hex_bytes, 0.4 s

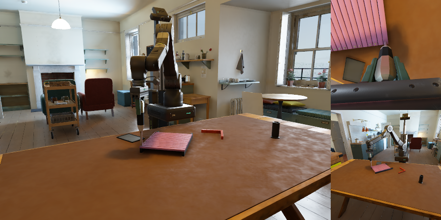R -123 208 1072, 0 100 0, -29 0 -96, 33. Base. Camera 415, 0 19 98, 100 1 0

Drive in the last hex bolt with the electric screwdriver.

7F7801822800800800FF5800800800
